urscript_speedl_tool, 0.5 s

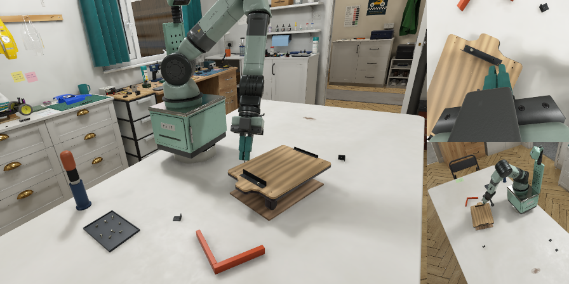R 67 379 713, -18 86 -47, -94 0 35, 6. Camera 517, -3 41 91, 100 8 0

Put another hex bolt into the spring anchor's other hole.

speedl(in_tool([0.023, -0.004, 0.018, -0.06, -0.66, 0.17]), a=5)
rq_move(255)
